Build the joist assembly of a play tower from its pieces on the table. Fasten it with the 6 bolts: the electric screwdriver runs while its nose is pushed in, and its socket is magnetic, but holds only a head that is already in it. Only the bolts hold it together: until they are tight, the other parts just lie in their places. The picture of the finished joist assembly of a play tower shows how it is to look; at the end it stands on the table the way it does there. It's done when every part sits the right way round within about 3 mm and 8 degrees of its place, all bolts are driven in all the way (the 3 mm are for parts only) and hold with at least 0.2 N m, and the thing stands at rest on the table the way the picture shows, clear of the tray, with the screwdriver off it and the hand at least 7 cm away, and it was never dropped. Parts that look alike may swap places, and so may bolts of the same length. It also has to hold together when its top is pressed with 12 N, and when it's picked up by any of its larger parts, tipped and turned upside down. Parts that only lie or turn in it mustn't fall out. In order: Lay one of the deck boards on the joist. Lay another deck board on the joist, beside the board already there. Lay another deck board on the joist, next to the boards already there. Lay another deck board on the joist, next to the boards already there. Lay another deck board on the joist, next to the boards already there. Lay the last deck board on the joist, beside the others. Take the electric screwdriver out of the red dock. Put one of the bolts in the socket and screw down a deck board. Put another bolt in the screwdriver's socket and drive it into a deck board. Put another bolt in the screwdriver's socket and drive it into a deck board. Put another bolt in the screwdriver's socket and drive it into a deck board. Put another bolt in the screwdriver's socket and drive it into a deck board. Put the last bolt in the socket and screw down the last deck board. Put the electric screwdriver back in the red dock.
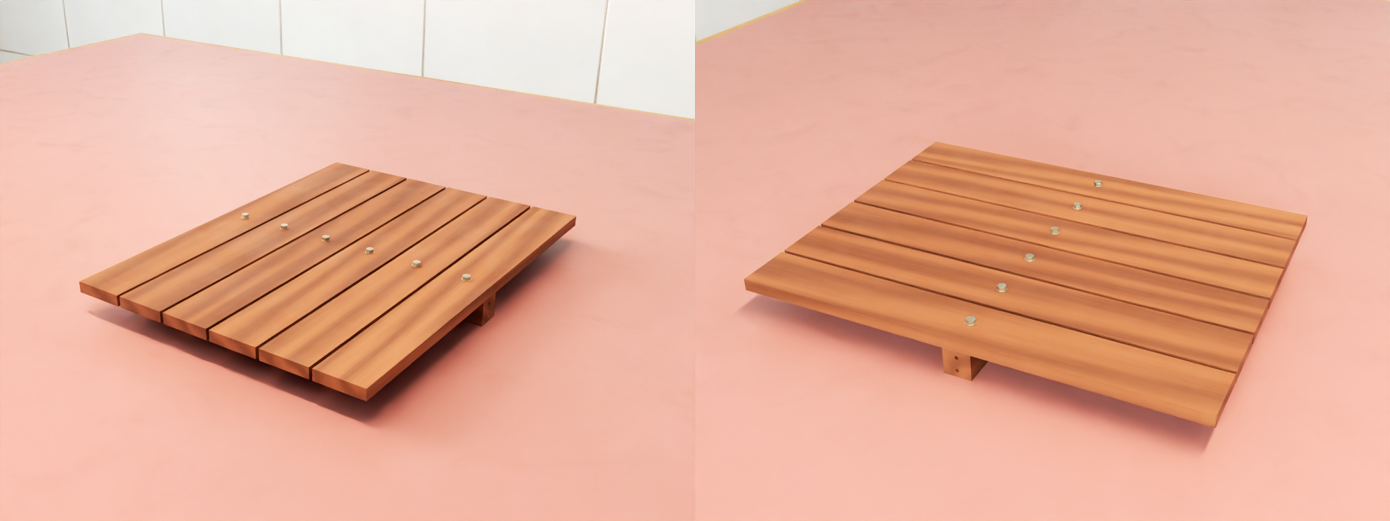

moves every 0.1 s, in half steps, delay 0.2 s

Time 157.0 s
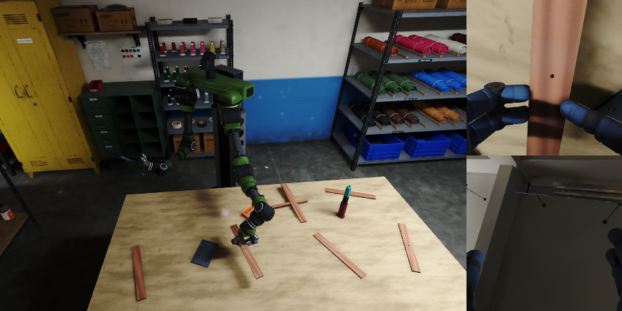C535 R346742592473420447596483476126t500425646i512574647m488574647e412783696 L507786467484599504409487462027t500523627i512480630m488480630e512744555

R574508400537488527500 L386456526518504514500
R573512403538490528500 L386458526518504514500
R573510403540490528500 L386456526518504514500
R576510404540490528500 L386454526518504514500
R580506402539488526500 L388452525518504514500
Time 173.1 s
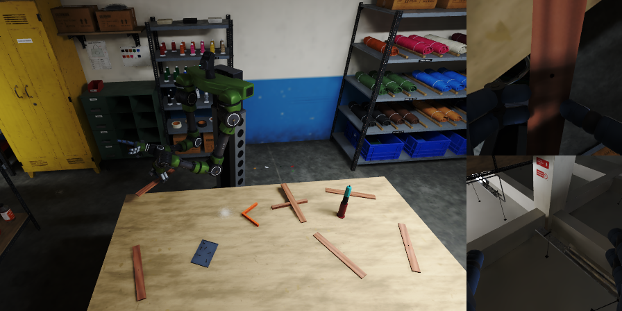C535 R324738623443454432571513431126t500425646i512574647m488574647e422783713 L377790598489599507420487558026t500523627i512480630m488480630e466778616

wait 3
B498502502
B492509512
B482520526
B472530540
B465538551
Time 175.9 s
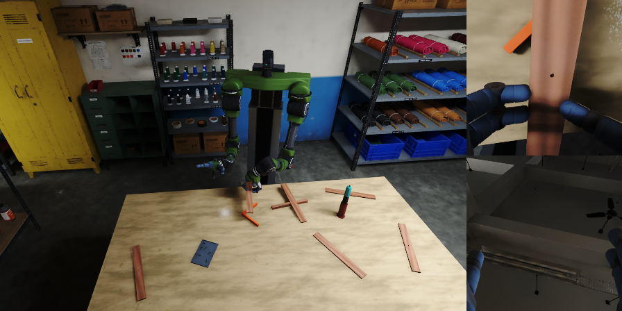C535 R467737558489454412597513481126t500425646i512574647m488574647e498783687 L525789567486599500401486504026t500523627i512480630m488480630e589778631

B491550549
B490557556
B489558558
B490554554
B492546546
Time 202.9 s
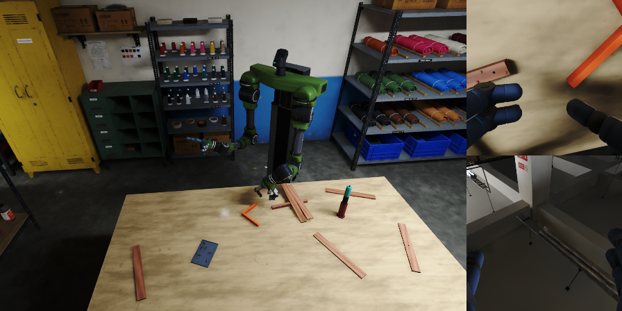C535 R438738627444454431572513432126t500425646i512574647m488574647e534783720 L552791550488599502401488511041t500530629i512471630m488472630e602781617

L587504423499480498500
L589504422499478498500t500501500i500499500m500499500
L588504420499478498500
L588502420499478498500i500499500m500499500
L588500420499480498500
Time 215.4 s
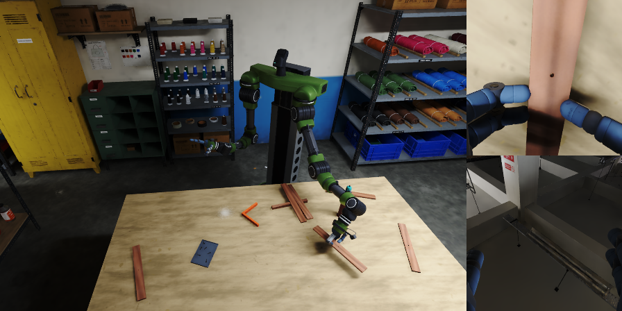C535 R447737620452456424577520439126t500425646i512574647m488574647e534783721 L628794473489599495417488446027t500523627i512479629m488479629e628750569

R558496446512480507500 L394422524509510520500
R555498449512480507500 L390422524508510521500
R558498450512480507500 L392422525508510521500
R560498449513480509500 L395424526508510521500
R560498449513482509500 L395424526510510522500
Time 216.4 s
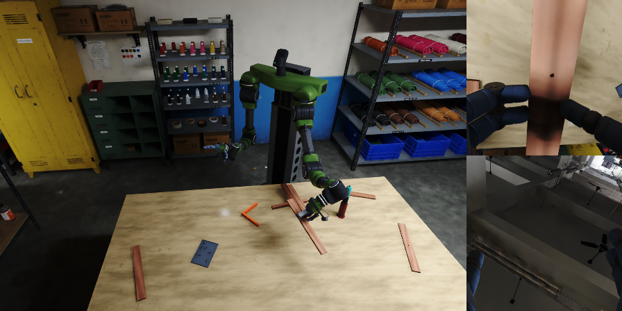C535 R474736595480469407586539468126t500425646i512574647m488574647e532784718 L584760482462592511415470456027t500523627i512479630m488480630e616747565

R558496446512480507500 L394428524509510523500
R557498448512480507500 L395428526509510523500
R559498447512480507500 L396426528510510522500
R561498447513480509500 L398422527508510521500
R563496446513480509500 L397424525508510521500
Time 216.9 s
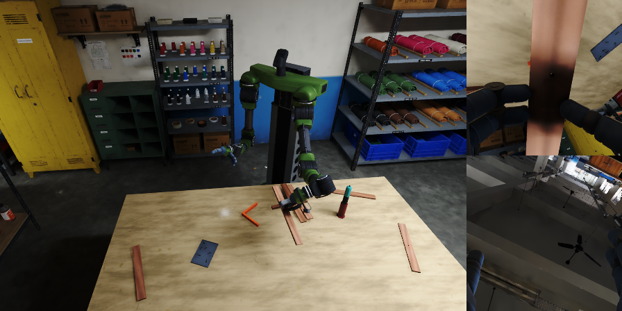C535 R488736581497478403587547486126t500425646i512574647m488574647e529784711 L558743488449583521418459460027t500523627i512479630m488480630e606742561

R559494447513482509500 L398426522508510521500
R555494454511482508500 L400428523508510521500
R545494461510484506500 L409432523507508519500
R535496472507488505500 L428446521505506515500
R524496482 L450460515505504511500
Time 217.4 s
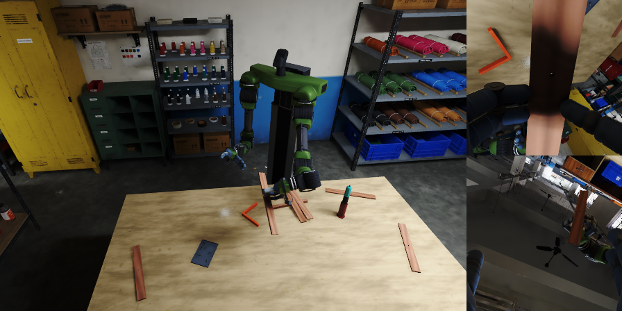C535 R500735570510486401585553501126t500425646i512574647m488574647e528783705 L538728492440574529421450464027t500523627i512479630m488480630e599737558

R514496491503496501500 L474476510
hold
hold
L499498503498500501500
hold
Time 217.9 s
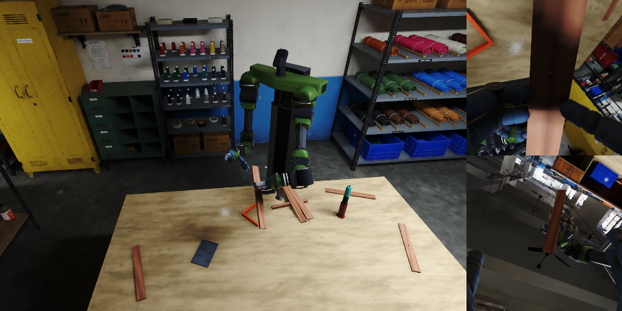C535 R504735566515490402584554507126t500425646i512574647m488574647e527782701 L530722494436570533423447464027t500523627i512479630m488480630e594734557

hold
hold
hold
hold
hold
hold
hold
hold
hold
hold
hold
hold
hold
hold
hold
hold
hold
hold
hold
hold
hold
hold
hold
hold
hold
hold
Lt500484491
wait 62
R496498506501502502500 L498504514499502498500
R493496512500506504500 L491514528496504495500
R484492521501510506500 L481530553492506493500
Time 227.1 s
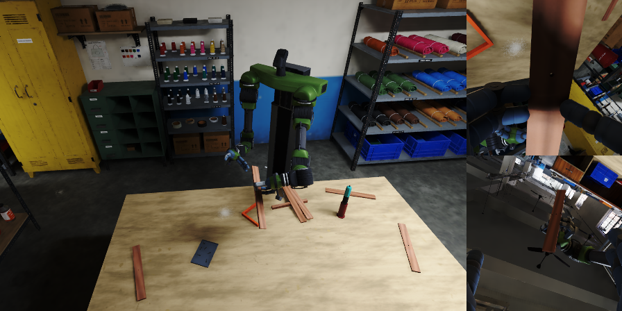C535 R504735566515490402584554507126t500425646i512574647m488574647e527782701 L529722494436570532423446464027t500523627i512479630m488479630e594734557

R474488530500514509500 L474544576489510490500
R466486536502518513500 L471556592486512489500
R461486543501522515500 L467560598485514487500
R459486548501526517500 L469562597485514487500
R457484554502528519500 L469560597487514486500
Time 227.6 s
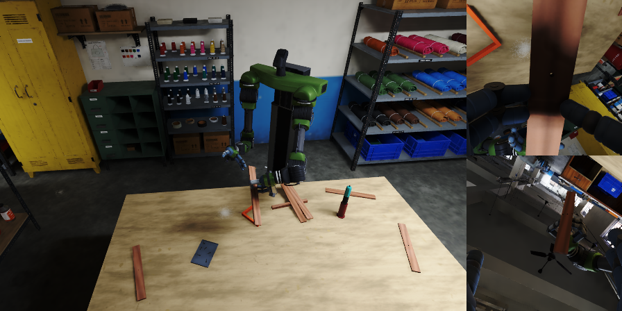C535 R499733571506491401581559500126t500425646i512574647m488574647e528783703 L525731507442576531418449473027t500523627i512479630m488479630e591743564

R457482554502526519500 L470562599487512486500
R456482552501526517500 L468566604485514487500
R455482550501526517500 L466570605484514485500
R455484550501526517500 L466568600485514487500
R455484550501526517500 L467562598487514486500
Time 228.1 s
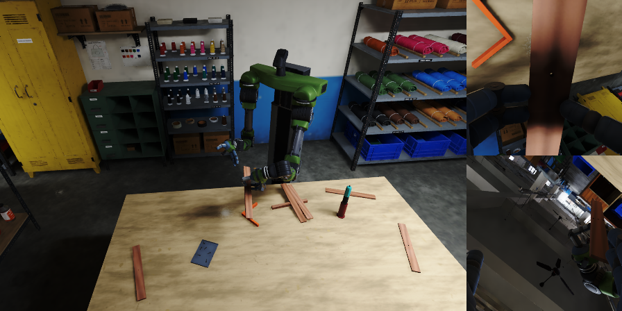C535 R490730581488493401571570486126t500425646i512574647m488574647e529783709 L518745528453584527412455486027t500523627i512479630m488479630e586757578

R458486547501526517500 L466560596487512486500
R458486547501526517500 L467558598487512486500
R456486548502526519500 L467560598485512487500
R456486548502526519500 L466562600485514487500
R458486547501526517500 L463564604485514487500
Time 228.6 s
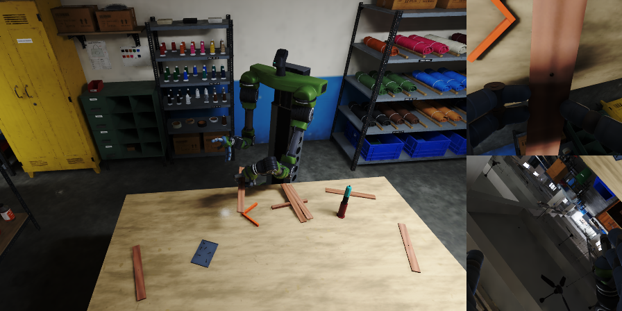C535 R480727592470492405557578475126t500425646i512574647m488574647e530784714 L511760549465591521407464499027t500523627i512479630m488479630e583768594

R458486547501526517500 L462564607485514487500
R456484548501526517500 L463564604485514487500
R454484548501526517500 L467560602487514486500
R458484547501526517500 L471558598487512486500
R463486542501524517500 L474556594485512487500
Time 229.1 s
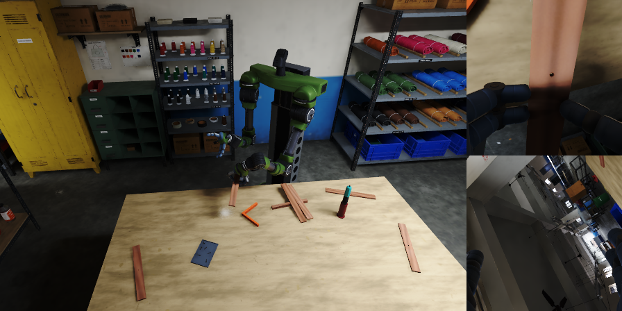C535 R470724602454488412540585467126t500425646i512574647m488574647e531784717 L504774571476596514404474513027t500523627i512479630m488479630e583775610

R470488534502520514500 L475558592485512487500
R475490527501516511500 L477552582487512491500
R483492519501510506500 L480542565491508491500
R488496512500506504500 L488526544496506495500
hold
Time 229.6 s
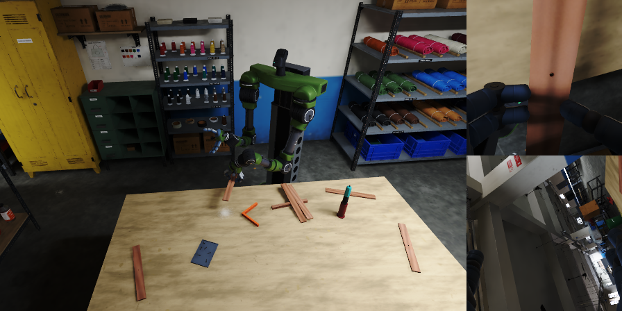C535 R461722610442484420525589463126t500425646i512574647m488574647e532784718 L498787591487599505404486524027t500523627i512479630m488479630e585779624

hold
L501500502498500501500
hold
hold
hold
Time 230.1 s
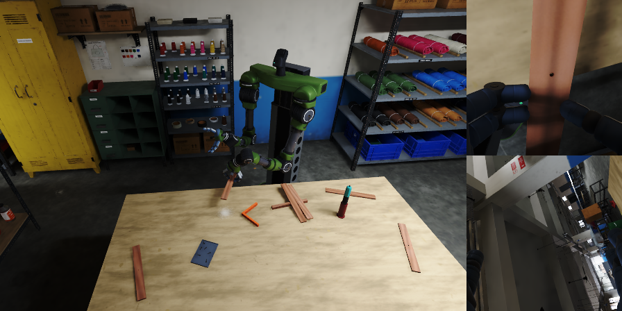C535 R460722611441483421524590463126t500425646i512574647m488574647e532784718 L497789594488599504404487526027t500523627i512479630m488479630e586779625

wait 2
B499501502
B495506512
B487515529
B478523546
B472529557
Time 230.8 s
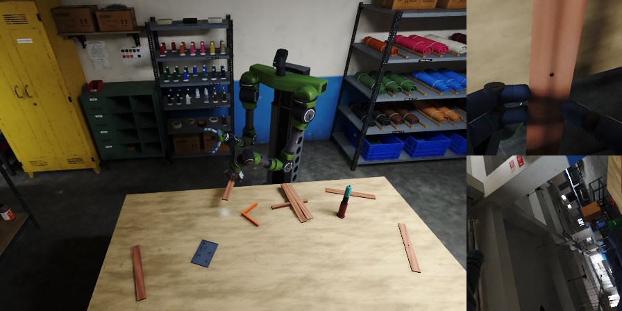C535 R463722608443483420525590463126t500425646i512574647m488574647e533784718 L500789592488599503404488523027t500523627i512479630m488479630e588779625

B470531561
B473529556
B479522544
B487513527
B494506514
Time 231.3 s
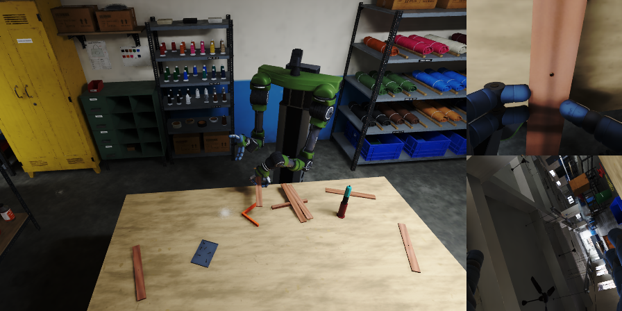C535 R505721586460483410531590469126t500425646i512574647m488574647e548784708 L544789578487599501401487504026t500523627i512479630m488479630e620779628

B495509517
B490520534
B483531551
B480537560
B479538560
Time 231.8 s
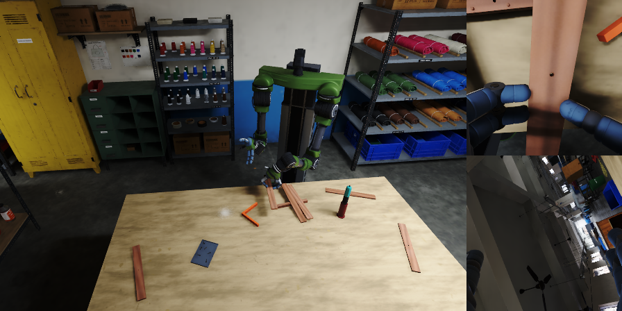C535 R521723577469483406535589472126t500425646i512574647m488574647e556784703 L562789573488599499401488494026t500523627i512479630m488479630e635779630

B481533554
B486524540
B494512521
hold
hold
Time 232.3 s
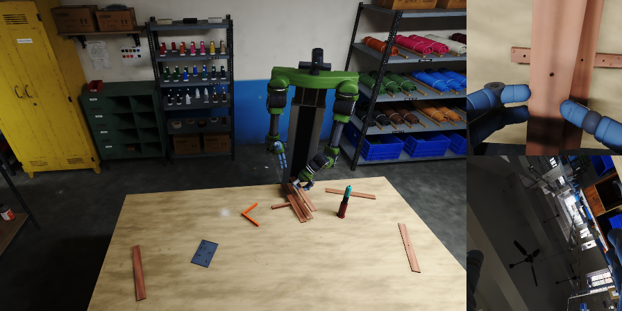C535 R567721565487483402539590479126t500425646i512574647m488574647e575784694 L606789568487599497404486476026t500523627i512479630m488479630e667779638

Lm500512494
hold
hold
hold
hold
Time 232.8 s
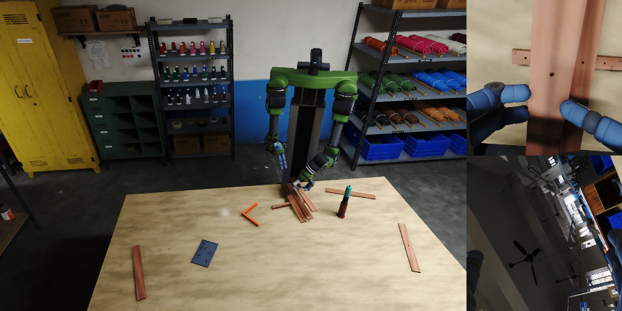C535 R566722564487483402539590479126t500425646i512574647m488574647e575784693 L606789567487599497404487476026t500523627i512479630m488479630e668779638

hold
hold
hold
hold
hold
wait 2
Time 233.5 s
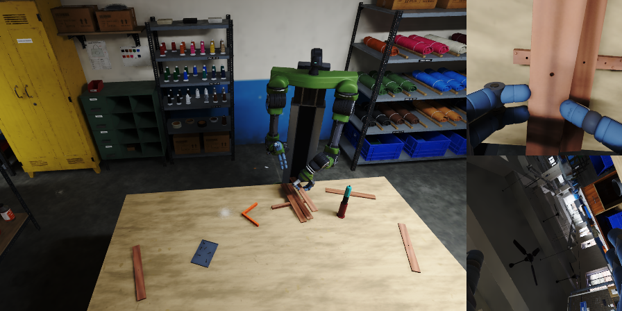C535 R566722564487483402539590479126t500425646i512574647m488574647e576784693 L606789567487599497404487476026t500523627i512479630m488479630e668779638

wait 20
Lm500512495
hold
hold
L509510505
L519524507499500498500
L525546510
L528560513
L521562512499502498500
L513554509
L504534505
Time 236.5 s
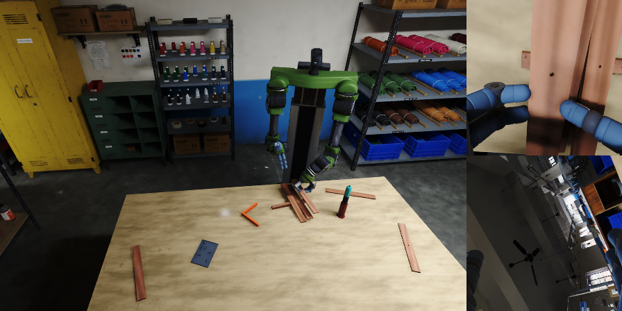C535 R566722564487483402539590479126t500425646i512574647m488574647e576784693 L610797569488599497404488476026t500523627i512479630m488479630e672781644

hold
hold
hold
hold
hold
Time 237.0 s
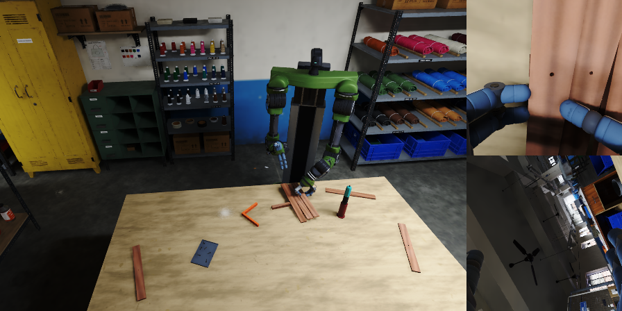C535 R566722564487483402539590479126t500425646i512574647m488574647e576784693 L611803569489599497404488476026t500523627i512479630m488479630e673782646

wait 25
L501502502
L503504501
L503506501
L503506501
L501504502
L501504502
hold
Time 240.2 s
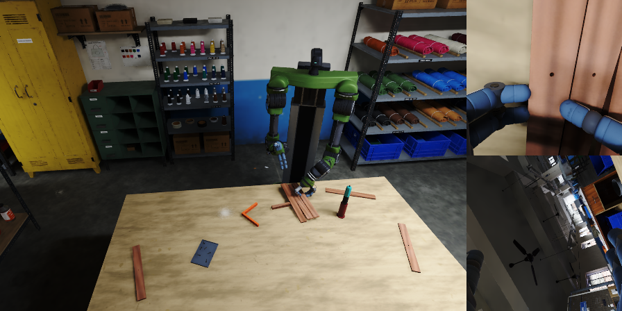C535 R566722564487483402539590479126t500425646i512574647m488574647e576784693 L611804569489599497404488476026t500523627i512479630m488479630e673782646

hold
hold
hold
hold
hold
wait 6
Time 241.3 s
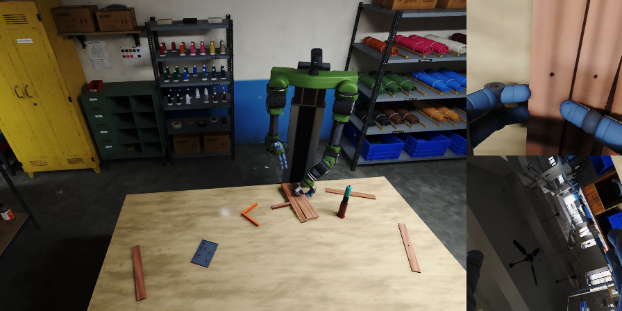C535 R566722564487483402539590479126t500425646i512574647m488574647e576784693 L611805569489599497404488476026t500523627i512479630m488479630e674782646

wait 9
L499498503
hold
L499502503
L499504503
hold
hold
hold
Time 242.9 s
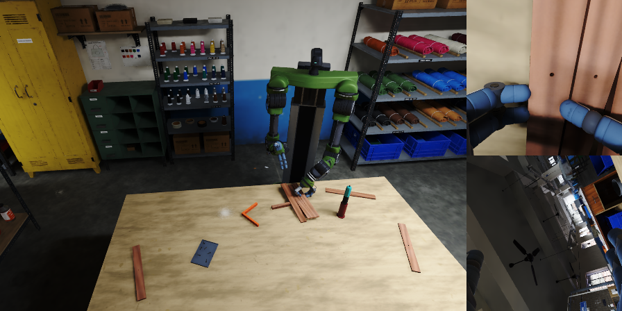C535 R566722564487483402539590479126t500425646i512574647m488574647e576784693 L611805569489599496404488476026t500523627i512479630m488479630e674782646

hold
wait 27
L499500503
L497498504
hold
L498502501
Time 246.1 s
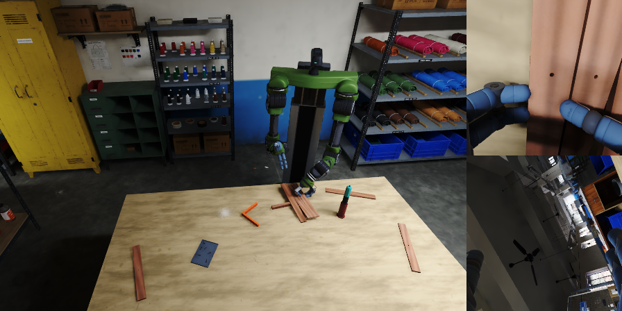C535 R566722564487483402539590479126t500425646i512574647m488574647e576784693 L611805570489599496404488476026t500523627i512479630m488479630e674782647

L498504501
L501506502m500512494
hold
hold
hold
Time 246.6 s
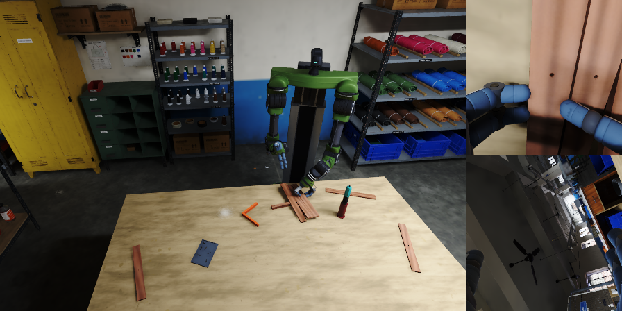C535 R566722564487483402539590479126t500425646i512574647m488574647e576784693 L610805570489599496404488476026t500523627i512479630m488479630e674782647

hold
hold
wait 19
L499502503
L499498503
hold
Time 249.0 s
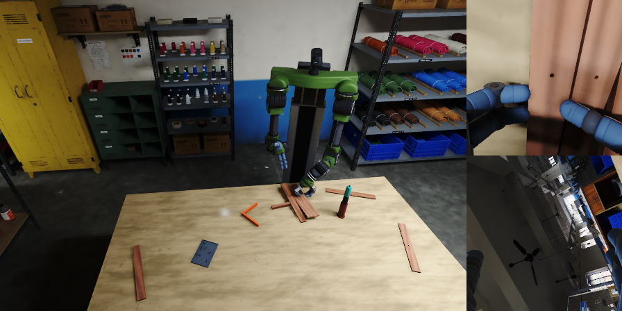C535 R566722564487483402539590479126t500425646i512574647m488574647e576784693 L610805570489599496404488476026t500523627i512479630m488479630e674782647

L499500503
L499502503
L499506503
hold
hold
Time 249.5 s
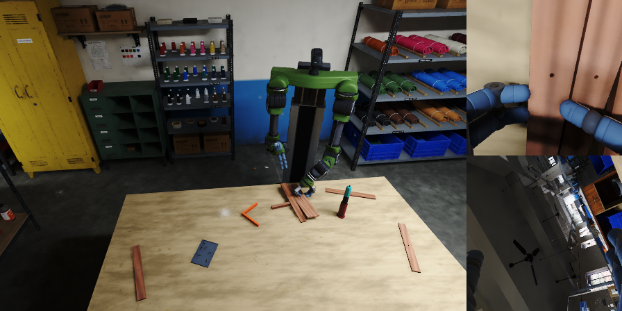C535 R566722564487483402539590479126t500425646i512574647m488574647e576784693 L610805570489599496404488476026t500523627i512479630m488479630e674782647

hold
hold
Lt500485492
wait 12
Li500511497
hold
hold
hold
hold
hold
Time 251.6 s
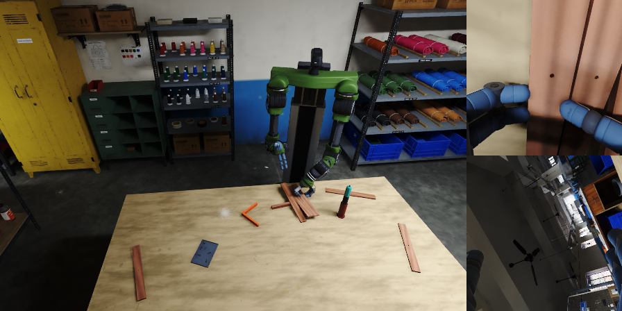C535 R566722564487483402539590479126t500425646i512574647m488574647e576784693 L610805570489599496404488476026t500523627i512479630m488479630e674782647

hold
hold
hold
hold
hold
hold
hold
Lm500513493
hold
hold
hold
hold
hold
hold
hold
hold
hold
hold
hold
hold
hold
hold
hold
hold
hold
hold
hold
hold
hold
hold
hold
hold
hold
hold
hold
hold
hold
hold
hold
hold
hold
hold
hold
hold
hold
Li500510497
hold
hold
hold
hold
hold
hold
hold
hold
hold
hold
hold
hold
hold
hold
hold
hold
hold
hold
hold
hold
L501504502
hold
hold
hold
hold
hold
hold
hold
hold
hold
hold
hold
hold
hold
Lm500513492
hold
hold
hold
hold
hold
hold
hold
hold
hold
hold
hold
hold
Li500510498
hold
hold
Li500510497
hold
hold
hold
hold
hold
hold
hold
Lm500513493
hold
hold
hold
hold
hold
hold
hold
hold
hold
hold
hold
hold
hold
hold
hold
hold
hold
hold
hold
hold
hold
hold
hold
hold
hold
hold
hold
hold
hold
hold
hold
hold
hold
hold
hold
hold
hold
hold
hold
hold
hold
hold
hold
hold
hold
hold
hold
hold
hold
hold
hold
hold
hold
hold
hold
hold
hold
hold
hold
hold
hold
hold
hold
hold
hold
hold
hold
hold
hold
hold
hold
Li500511496
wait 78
Lm500512494
hold
Lt500492496i500506498m500507497
L503502501t500501500i500501500m500501500
L504502503t500502500i500499500m500499500
Lt500502500i500497500m500497500
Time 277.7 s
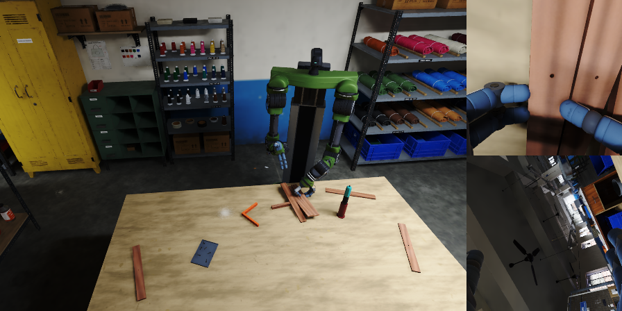C535 R566722564487483402539590479126t500425646i512574647m488574647e576784693 L610805570489599496404488477026t500523627i512479630m488480630e674782647

L501496502
L500488500
L500472500
L501452502t500500501i500498500m500498500
L503430492500498500500t500501501
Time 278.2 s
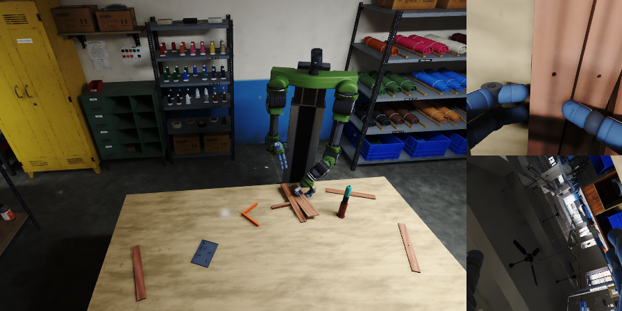C535 R566722564487483402539590479126t500425646i512574647m488574647e576784693 L611805570489599497404488476031t500525627i512477630m488477630e674782647

L504410476498496501500t500501502
L508412447495494503500t500502501i500498500m500498500
L513432421493492503500t500502501
L520458402492490502500i500498500m500498500
L527470394492490502500t500501501
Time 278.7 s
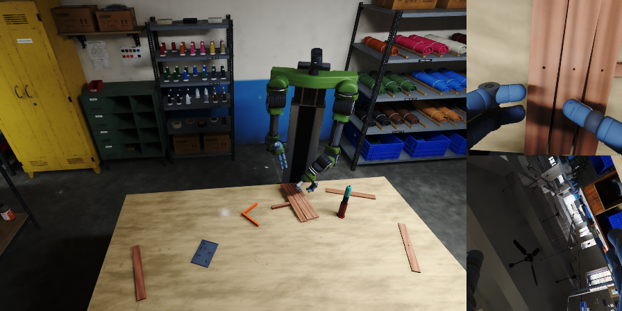C535 R566722564487483402539590479126t500425646i512574647m488574647e576784693 L611790566488599495404487475034t500526629i512475630m488475630e670780640

L531476394492490502500t500501500
L538478393494490501500t500501500m500499500
L543478395494488501500t500501500i500499500m500499500
L549474394494488501500
L553472397494488501500t500501500i500498500m500499500
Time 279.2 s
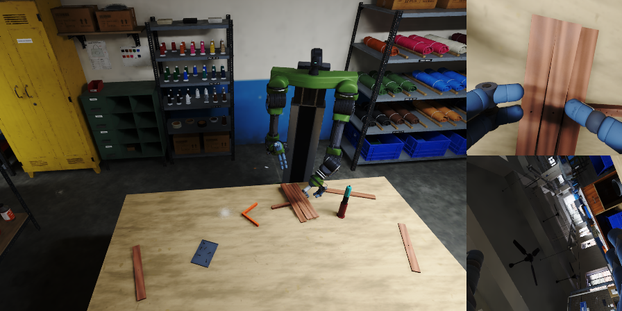C535 R566722564487483402539590479126t500425646i512574647m488574647e576784693 L616783544487599489406485469038t500528629i512473630m488473630e668775625

L558472399496488500500i500499500
L563472404496488500500t500502500i500499500m500499500
L565472409496488500500m500499500
L568472414496490500500i500499500m500498500
L569476421497490499500
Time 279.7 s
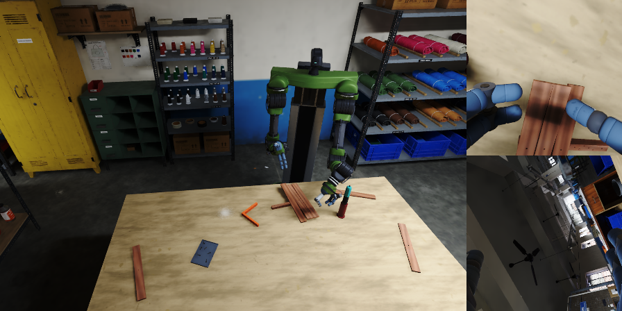C535 R566722564487483402539590479126t500425646i512574647m488574647e576784693 L629777519488598485410483460041t500530629i512472630m488472630e670765607

L572478423497488499500t500501500i500498500
L578478423497488499500i500499500
L584476425497488499500t500501500i500499500m500499500
L591476426499488498500i500499500
L596478432499488498500
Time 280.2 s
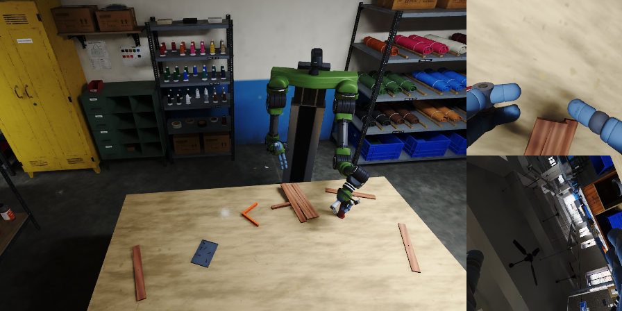C535 R566722564487483402539590479126t500425646i512574647m488574647e576784693 L643773502489598483413483454044t500531629i512470630m488470630e674758598

L603478437499488498500
L607478442500488500500
L608480448500486500500
L606484454504486500500
L605486459513488500500
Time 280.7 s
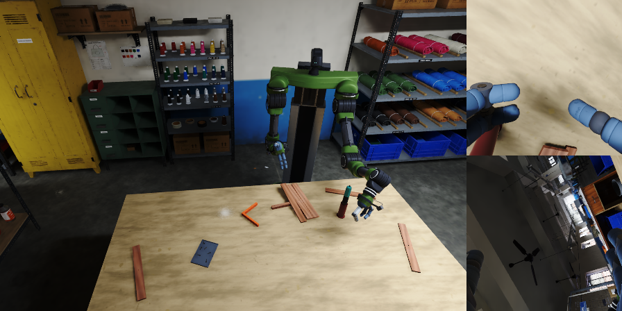C535 R566722564487483402539590479126t500425646i512574647m488574647e576784693 L666768486492598482418483446045t500531629i512469630m488469630e685745586

L602486462522488500500
L599488466528488502500
L586490476521490501500
L572492488504492500500
L547494497495494498500
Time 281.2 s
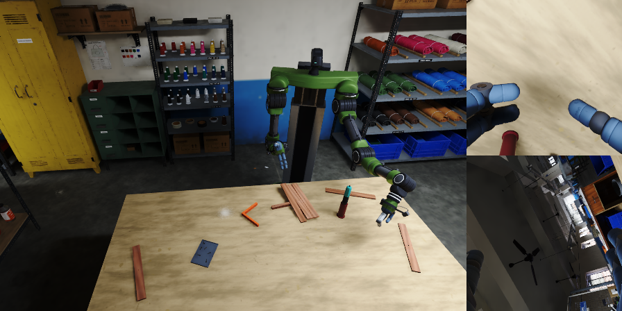C535 R566722564487483402539590479126t500425646i512574647m488574647e576784693 L687767477492599493423489437045t500531629i512469630m488469630e694729577

L525496501
hold
hold
hold
hold
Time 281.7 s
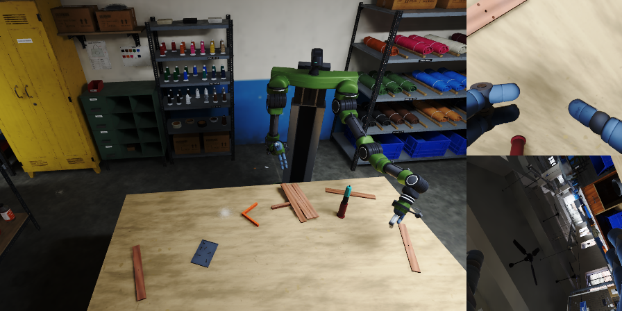C535 R566722564487483402539590479126t500425646i512574647m488574647e576784693 L697766475492600494426490434045t500531629i512469630m488469630e699723575

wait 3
B502495499
B506486497
B511475494
B515465491
B518455489
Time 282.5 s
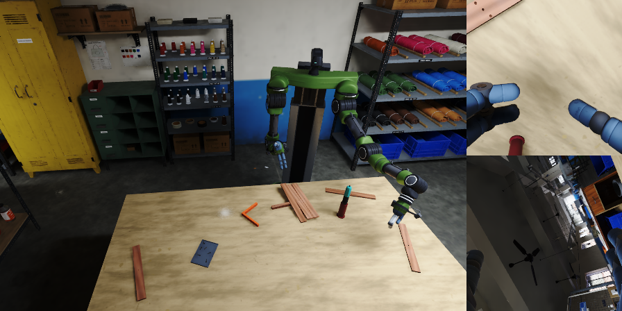C535 R564721564487483402538590479126t500425646i512574647m488574647e573784693 L695766475492599494425490434045t500531629i512469630m488469630e696723575

B521447487
L500496504 B524442486
B525439485
B525438485
B525438485
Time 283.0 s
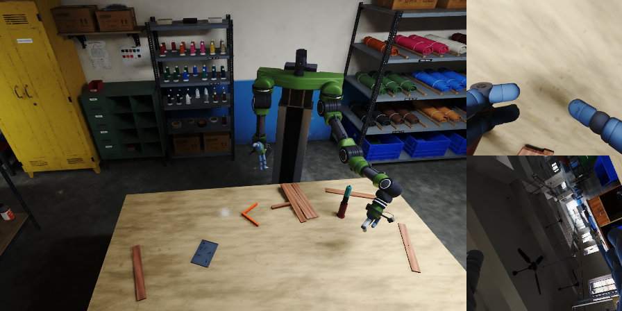C535 R531722564482483403538590478126t500425646i512574647m488574647e547784693 L658766469492600494423490437045t500531629i512469630m488469630e665723569

B525441486
B523445487
B520452488
B516460490
B512470492
